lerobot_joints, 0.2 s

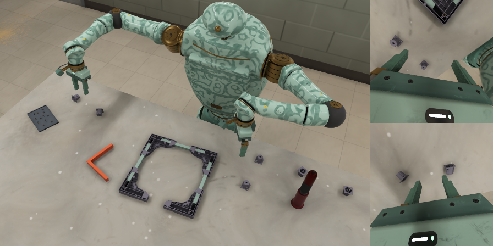R joints 72 97 -56 96 -117 98 -23, 433 -585 98, 12 -1 -99, -12 -99 0, 52. L joints 115 53 -91 131 133 -111 53, 423 200 120, 0 0 -100, -87 -50 0, 110. Torso joints 173. Base. Camera 1241 361 1134, -60 -30 -74, -44 90 0
{"right_j1.pos": 71.6, "right_j2.pos": 97.2, "right_j3.pos": -56.3, "right_j4.pos": 96.4, "right_j5.pos": -116.8, "right_j6.pos": 97.9, "right_j7.pos": -22.5, "right_grip.pos": 47, "left_j1.pos": 115.3, "left_j2.pos": 53.5, "left_j3.pos": -91.2, "left_j4.pos": 130.8, "left_j5.pos": 133.3, "left_j6.pos": -110.6, "left_j7.pos": 53.2, "left_grip.pos": 100, "t1.pos": 173.4, "forward.pos": 0.0, "left.pos": 0.0, "turn_left.pos": 0.0}

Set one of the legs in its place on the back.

{"right_j1.pos": 70.3, "right_j2.pos": 96.7, "right_j3.pos": -57.4, "right_j4.pos": 87.8, "right_j5.pos": -114.4, "right_j6.pos": 93.7, "right_j7.pos": -27.5, "right_grip.pos": 47, "left_j1.pos": 115.3, "left_j2.pos": 53.4, "left_j3.pos": -91.3, "left_j4.pos": 130.8, "left_j5.pos": 133.3, "left_j6.pos": -110.7, "left_j7.pos": 53.3, "left_grip.pos": 100, "t1.pos": 173.4, "forward.pos": 0.0, "left.pos": 0.0, "turn_left.pos": 0.0}
